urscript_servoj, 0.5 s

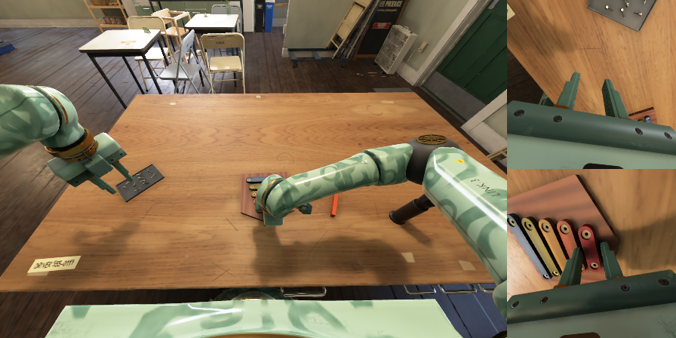R joints 82 22 -108 118 76 -96 -138, 389 -51 31, 28 2 -96, -96 -3 -28, 29. L joints 60 71 -47 124 127 -126 -35, 400 342 184, 0 0 -100, 80 -60 0, 36. Torso joints 286. Base. Camera 162 -1 552, 60 -1 -80, -1 -100 0
servoj([1.4329, 0.3850, -1.8806, 2.0682, 1.3318, -1.6799, -2.4057]) # right
rq_move(187) # right
servoj([1.0406, 1.2406, -0.8124, 2.1581, 2.2129, -2.1937, -0.6157]) # left
rq_move(171) # left
set_torso([0.286])
set_base([0.000, 0.000, 0.0000])

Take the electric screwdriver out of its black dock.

servoj([1.5076, 0.4169, -1.8386, 2.1489, 1.4420, -1.7387, -2.3773]) # right
